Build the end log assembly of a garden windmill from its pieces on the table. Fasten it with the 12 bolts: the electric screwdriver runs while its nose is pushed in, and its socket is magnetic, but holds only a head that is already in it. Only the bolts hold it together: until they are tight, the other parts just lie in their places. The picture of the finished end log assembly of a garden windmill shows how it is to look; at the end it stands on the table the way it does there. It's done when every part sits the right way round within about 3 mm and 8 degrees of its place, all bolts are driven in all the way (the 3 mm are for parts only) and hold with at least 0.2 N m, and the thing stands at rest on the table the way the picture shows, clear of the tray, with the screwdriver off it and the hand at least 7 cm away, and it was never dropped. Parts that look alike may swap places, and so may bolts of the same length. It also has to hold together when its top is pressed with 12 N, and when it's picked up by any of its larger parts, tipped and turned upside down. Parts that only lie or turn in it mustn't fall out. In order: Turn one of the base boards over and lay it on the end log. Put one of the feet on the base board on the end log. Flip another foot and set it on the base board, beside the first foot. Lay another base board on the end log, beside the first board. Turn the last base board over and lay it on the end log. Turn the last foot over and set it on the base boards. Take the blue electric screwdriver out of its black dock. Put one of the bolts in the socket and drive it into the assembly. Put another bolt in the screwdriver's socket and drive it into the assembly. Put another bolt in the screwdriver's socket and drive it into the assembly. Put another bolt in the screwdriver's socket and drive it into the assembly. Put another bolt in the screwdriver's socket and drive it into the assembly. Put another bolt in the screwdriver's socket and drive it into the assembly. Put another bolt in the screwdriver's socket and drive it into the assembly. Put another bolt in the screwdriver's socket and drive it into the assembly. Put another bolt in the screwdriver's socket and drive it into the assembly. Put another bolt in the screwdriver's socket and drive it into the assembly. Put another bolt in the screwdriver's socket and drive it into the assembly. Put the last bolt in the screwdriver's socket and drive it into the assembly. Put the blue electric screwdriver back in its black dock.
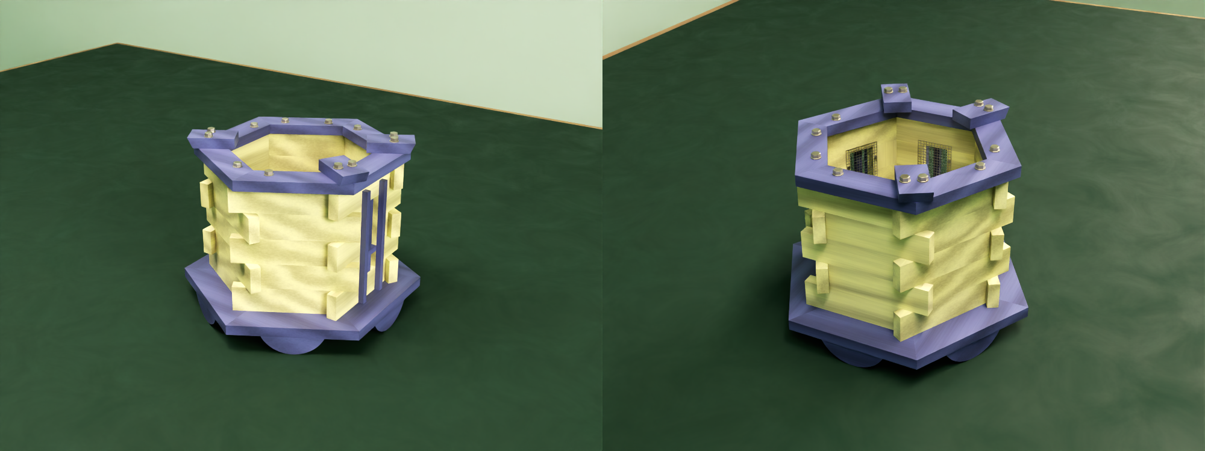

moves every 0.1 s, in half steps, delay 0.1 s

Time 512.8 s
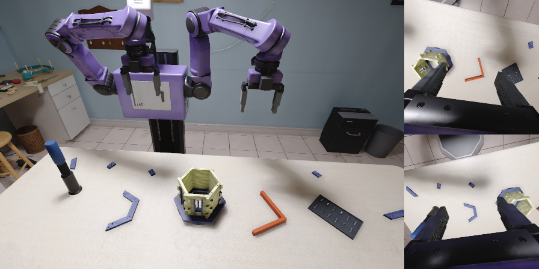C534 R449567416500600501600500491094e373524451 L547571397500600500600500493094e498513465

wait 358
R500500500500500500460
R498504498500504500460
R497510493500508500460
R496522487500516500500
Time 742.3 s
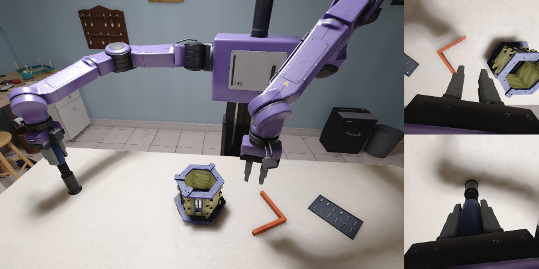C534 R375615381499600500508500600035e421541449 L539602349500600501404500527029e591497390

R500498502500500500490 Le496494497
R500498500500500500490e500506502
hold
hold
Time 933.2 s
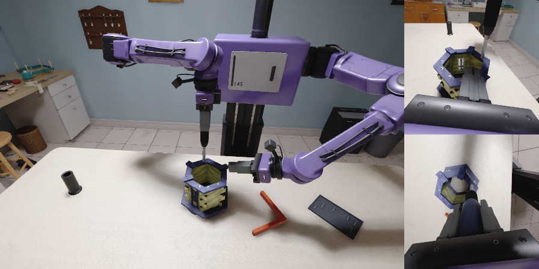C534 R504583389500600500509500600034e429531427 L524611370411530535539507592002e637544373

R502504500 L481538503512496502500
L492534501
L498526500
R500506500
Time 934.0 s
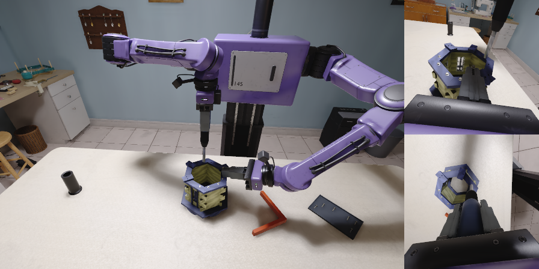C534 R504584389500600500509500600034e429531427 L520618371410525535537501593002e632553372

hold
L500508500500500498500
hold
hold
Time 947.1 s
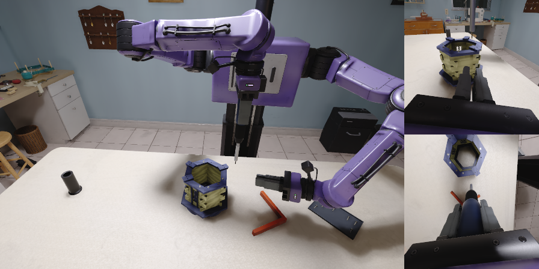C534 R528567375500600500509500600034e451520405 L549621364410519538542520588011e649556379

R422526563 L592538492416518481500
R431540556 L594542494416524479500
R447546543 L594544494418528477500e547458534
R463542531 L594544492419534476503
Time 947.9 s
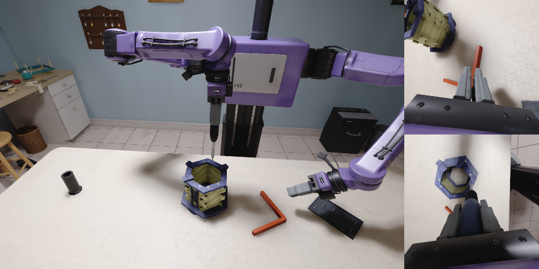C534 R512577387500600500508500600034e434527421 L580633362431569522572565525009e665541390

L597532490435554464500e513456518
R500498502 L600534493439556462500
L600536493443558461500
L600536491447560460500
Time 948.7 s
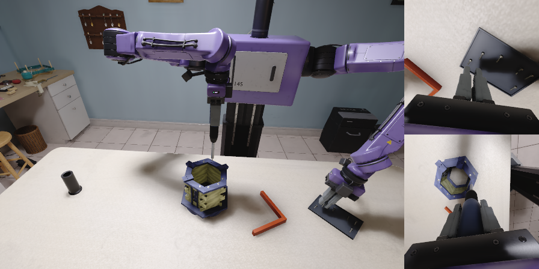C534 R512578388500600500509500600034e434527421 L611644360474597498578520440009e665526393

L554518494480536473500
L537512496487524480500
hold
hold
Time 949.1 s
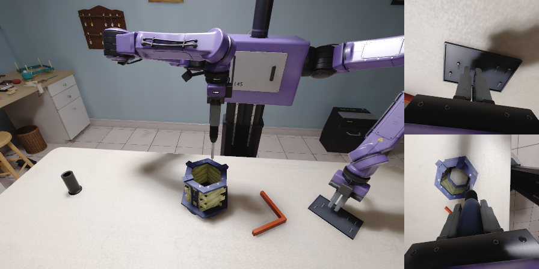C534 R511578388500600500509500600034e434526421 L619647359488599491565501424009e658520388

hold
hold
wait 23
R500500502 L500504500
R500502502 L500508500
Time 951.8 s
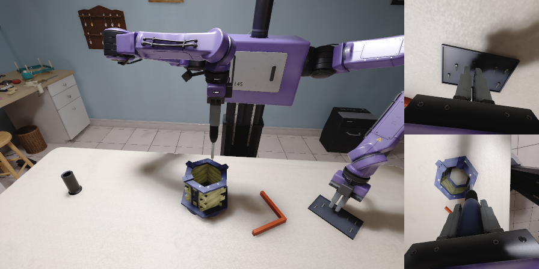C534 R512578388500600500509500600034e434526421 L620647359489599491565500424009e657520388

R497506504 L500514500
R496508501 L500518500
R496508501 L498520500
R498508502 L498518498
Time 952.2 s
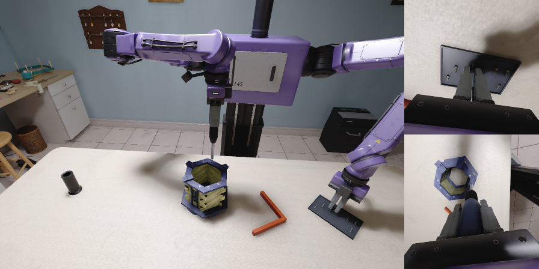C534 R511579388500600500509500600034e434527421 L620649359489599491565500424009e657521387

R498506502 L498512500
R498506502
L500502500
hold
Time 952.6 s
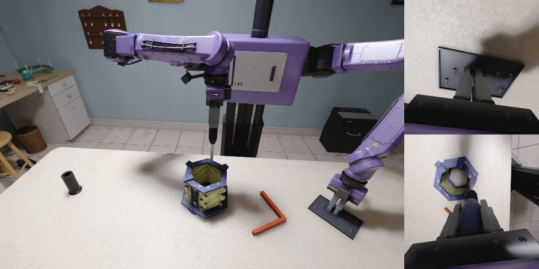C534 R511580388500600500509500600034e433527421 L620652359489599491565500424009e656523386

hold
R500504500
hold
hold
hold
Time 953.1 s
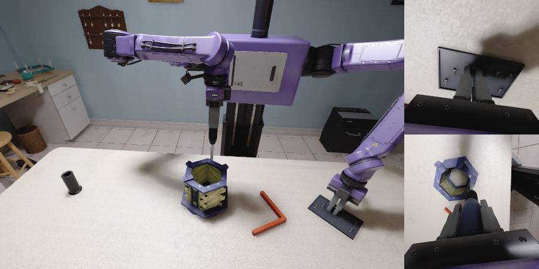C534 R511580388500600500508500600034e433528421 L620652359489599490565500424009e656523386

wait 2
R498502500
R498496500
R498494500
R498494502
hold
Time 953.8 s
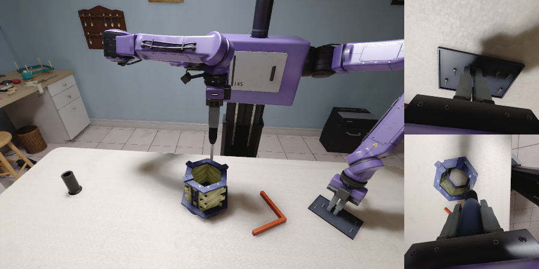C534 R511580388500600500508500600034e433527421 L620652359489599491565500424009e656523386

R500498502
R502502502
R502504500
R500504500
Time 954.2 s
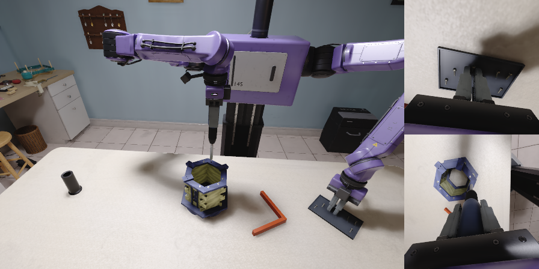C534 R511580388500600500509500600034e433527422 L620652359489599491565500424009e656523386

hold
hold
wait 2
R500504498
hold
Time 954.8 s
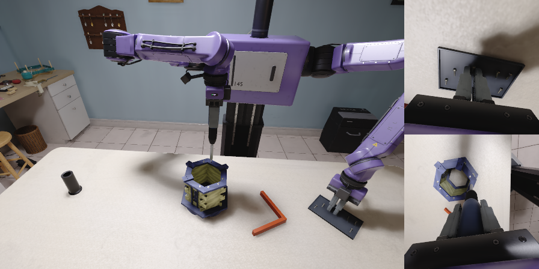C534 R511580388500600500509500600034e433527421 L620652359489599490565500424009e656523386

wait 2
R500502500
R500498500
R500496500
R500496500
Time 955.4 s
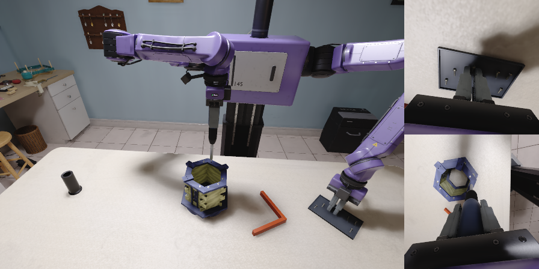C534 R511580388500600500509500600034e433527421 L620652359489599490565500424009e656523386

R500496500
R500498500
R502500500
R502504500
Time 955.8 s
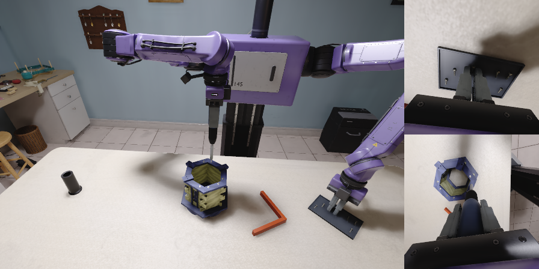C534 R511580388500600500509500600034e433527421 L620652359489599491565500424009e656523386

R502504500
R502504500
hold
hold
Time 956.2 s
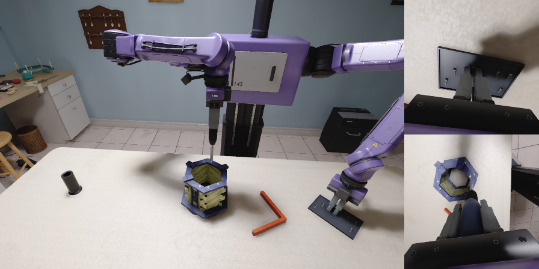C534 R511581388500600500509500600034e433528421 L619652359489599491565500424009e656523386

R500498502500500498500
hold
hold
hold
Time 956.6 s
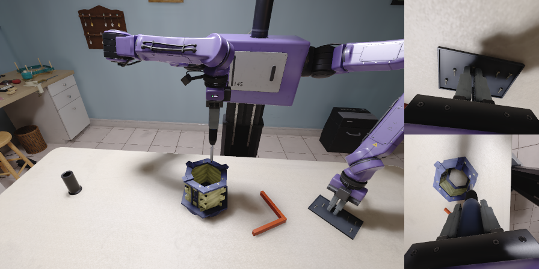C534 R511581388500600500509500600034e433528421 L620652359489599491565500424009e656523386

hold
R502498500 L500500500500500500497
hold
R500500500 L500500500500500500497
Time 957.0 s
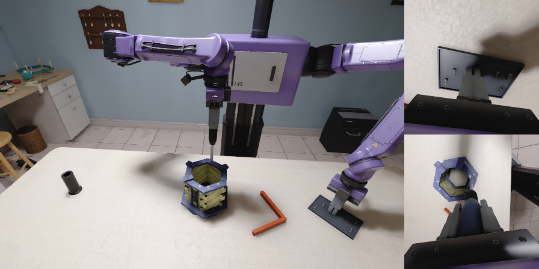C534 R511581388500600500509500600034e433528421 L619652359489599491565500424003e656523386

R500502500
R500506500
R500510500 L500500500500500500505
R500510498
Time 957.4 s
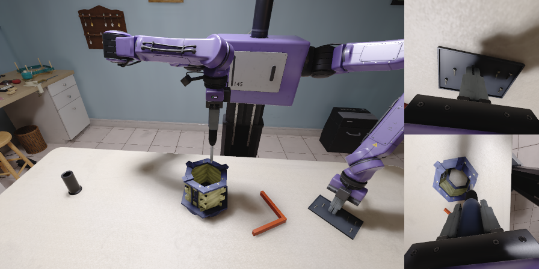C534 R511581388500600500509500600034e433528421 L619652359489599491565500424002e656523385

R500510498
hold
R500508500
L500498500
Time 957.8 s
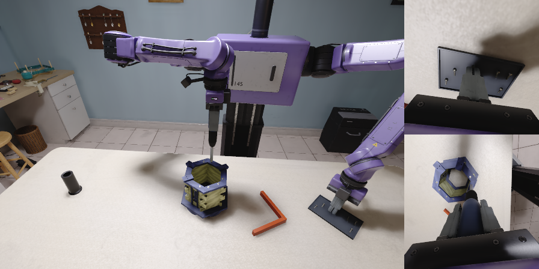C534 R511582388500600500509500600034e433528421 L619652359489599491565500424002e656523385

R500506500 L500490500
R500506500 L502482500
L502476500
R500506500 L500476500
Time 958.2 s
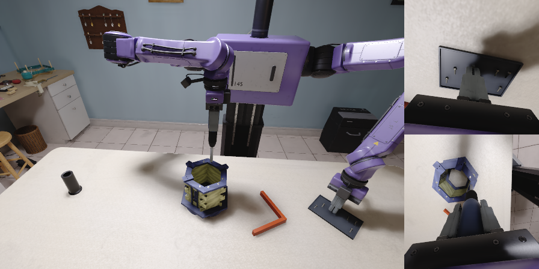C534 R511583388500600500509500600034e433529421 L620650359489599490565500424002e656522386

L498482500
hold
hold
hold
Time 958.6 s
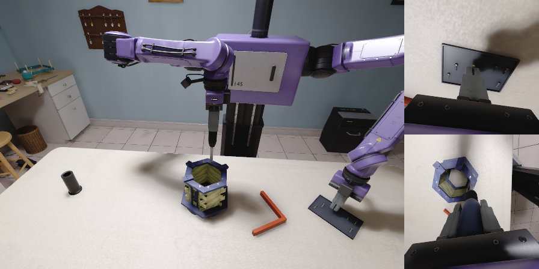C534 R511583388500600500509500600034e433529421 L620647359489599491565500424002e656520387

hold
hold
hold
hold
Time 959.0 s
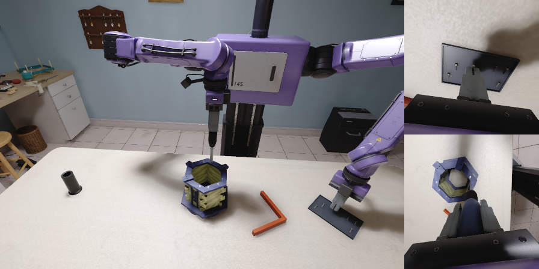C534 R511583388500600500509500600034e433529421 L620647359489599491565500424002e656519387

hold
L498498500
L490492500501494504500
L477480503505486509500
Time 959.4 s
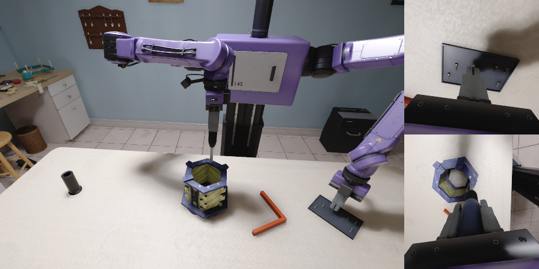C534 R511583388500600500509500600034e433529421 L619647359489599491565500424002e656519387

L450462507511474518500e517492519
R502504502 L426444511518462525500
L403432512526452530500
L391430514531446533500e525502520
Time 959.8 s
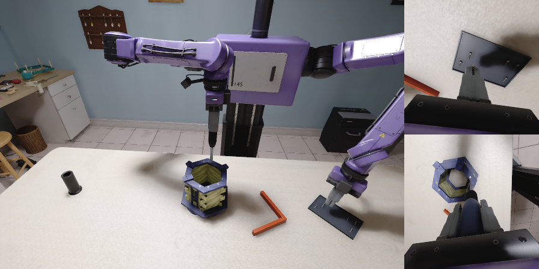C534 R511583388500600500509500600034e433529421 L611641360481598494575511435002e658518390

L386430515535442536500
L384430515539440536500
L384430517543440535500
L382430516549440534500e507520495
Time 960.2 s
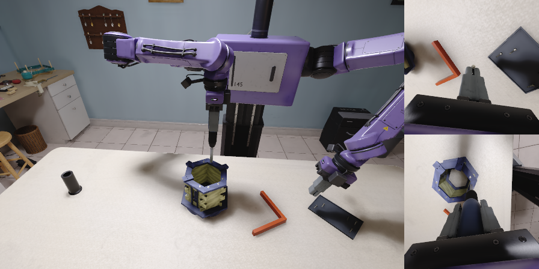C534 R511583388500600500509500600034e433529421 L593629362463593504587537467002e661518392

L380432518554440532500
L378438518556442533500
L380448518560444529500
R502502500 L382456518563448528500
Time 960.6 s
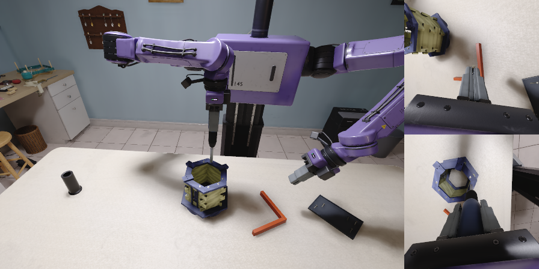C534 R511583388500600500509500600034e433529421 L574618364444582514583555510002e660520390

L382462516567450526500
R502504498 L381466514569454525500
L380474516571456523500e466568460
L380480518574460521500
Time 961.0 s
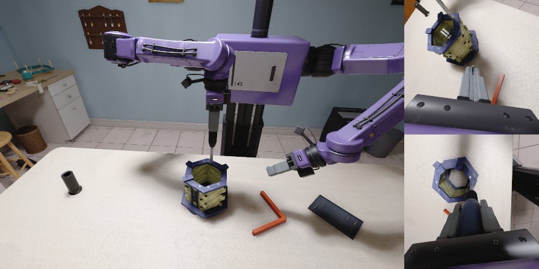C534 R511583388500600500509500600034e433529421 L554612367428565524566554552002e655526384

L382486518576462520500
R500504500 L382490514576466518500
L389496513574472517500
L397504513571476515500
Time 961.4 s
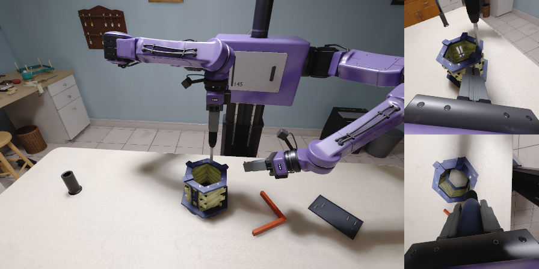C534 R511583388500600500509500600034e433529421 L535610369417545532548530583002e648538377

L415514511559482511500
R502502500 L436524508545486509500
L461534504528492504500
L477538503516496502500
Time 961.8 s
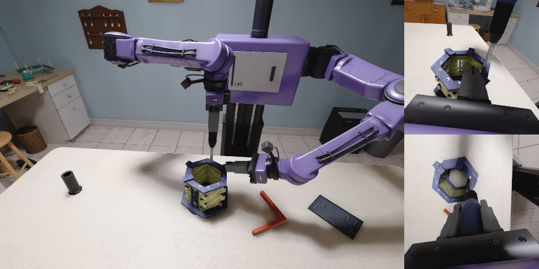C534 R511583388500600500509500600034e433529421 L521612371411528535538504592002e638550374

L490536500
R502504498 L496528499
L498518498
R502506500 L500510498
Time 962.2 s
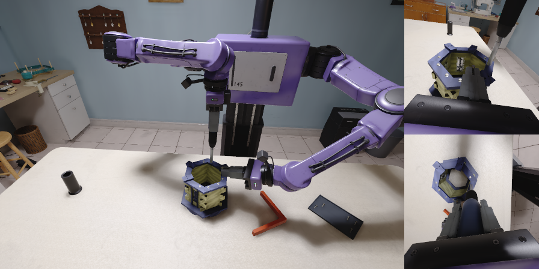C534 R511583388500600500509500600034e433529421 L520618371410526536537500593002e634556373

R500506500
R500508500
R498508500
R500510500
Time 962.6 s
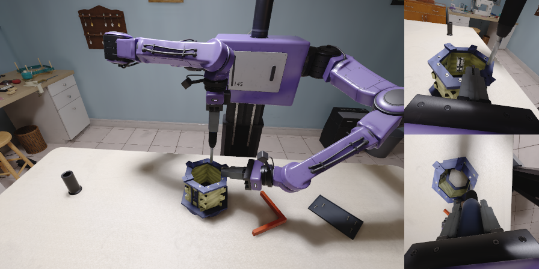C534 R511584388500600500509500600034e433529421 L520618371410525536537500593002e634557374

R500510500
R502510500
R502510500
R500510500
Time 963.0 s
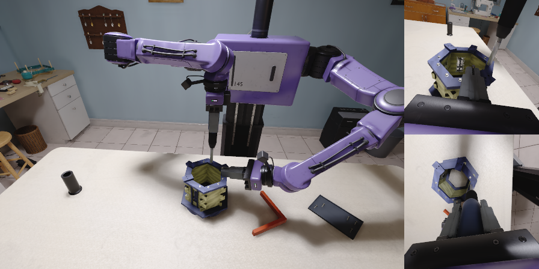C534 R511584388500600500509500600034e433529421 L520618371410525536537500593002e634557374

hold
hold
hold
hold
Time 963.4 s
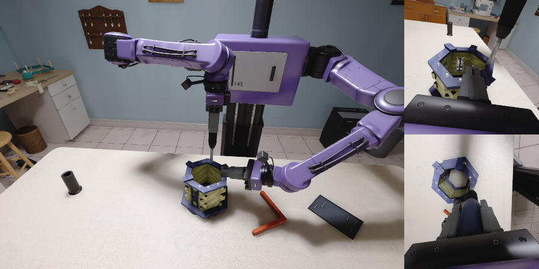C534 R511584388500600500508500600034e433529421 L520618371410525536537500593002e634557373

hold
hold
hold
hold
